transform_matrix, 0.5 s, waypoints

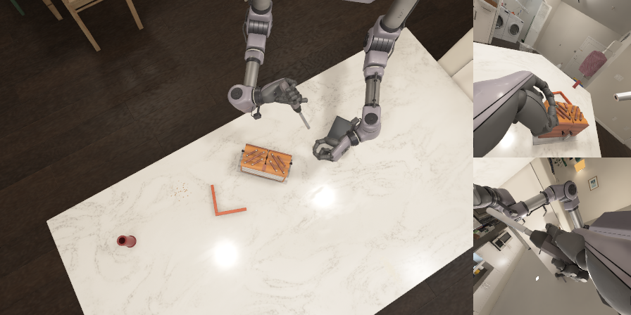R 371 -42 419, 55 70 46, -79 62 1, 0, tips 65 96 78, 20 33 76, 5 29 63, -10 28 59, -27 39 71. L 434 50 188, -6 -93 -36, -100 6 0, 0, tips 17 -41 108, 21 -52 109, 5 -45 63, -12 -43 56, -28 -40 51. Base. Camera 864 -172 1358, -28 -5 -96, -16 99 0
right matrix: 0.273 -0.787 0.553 0.371 0.368 0.617 0.696 -0.042 -0.889 0.013 0.458 0.419; gripper: 0.000; thumb: 0.065 0.096 0.078; index: 0.020 0.033 0.076; middle: 0.005 0.029 0.063; ring: -0.010 0.028 0.059; little: -0.027 0.039 0.071
left matrix: -0.027 -0.998 -0.058 0.434 -0.358 0.064 -0.931 0.050 0.933 -0.004 -0.359 0.188; gripper: 0.000; thumb: 0.017 -0.041 0.108; index: 0.021 -0.052 0.109; middle: 0.005 -0.045 0.063; ring: -0.012 -0.043 0.056; little: -0.028 -0.040 0.051
base: 0.000 0.000 0.000

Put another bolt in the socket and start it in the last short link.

right matrix: 0.300 -0.755 0.582 0.380 0.276 0.653 0.705 -0.017 -0.913 -0.051 0.405 0.395; thumb: 0.065 0.095 0.080; index: 0.020 0.033 0.071; middle: 0.005 0.031 0.059; ring: -0.010 0.029 0.056; little: -0.027 0.040 0.069
left matrix: -0.107 -0.990 0.097 0.435 -0.309 -0.060 -0.949 0.048 0.945 -0.131 -0.300 0.192; thumb: 0.018 -0.048 0.105; index: 0.020 -0.044 0.103; little: -0.027 -0.040 0.052
